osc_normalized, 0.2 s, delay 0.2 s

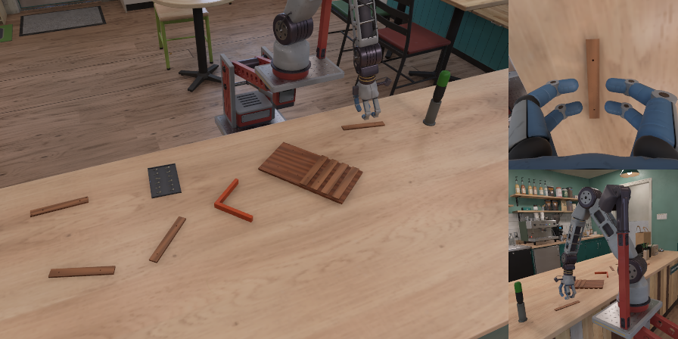R 693 133 57, 3 16 -99, 98 -20 0, 35, tips 18 -27 131, 18 24 130, -18 24 129, -18 -24 129. Base. Camera 1755 -760 928, -70 28 -66, 38 93 0

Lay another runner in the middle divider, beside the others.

[-0.005, -0.028, -0.109, -0.067, 0.023, 0.002, 0.69, 0.000, -0.092, 0.045, 0.000, 0.144, 0.075, 0.000, 0.129, 0.070, 0.000, -0.129, 0.071, 0.000, 0.000, 0.000]
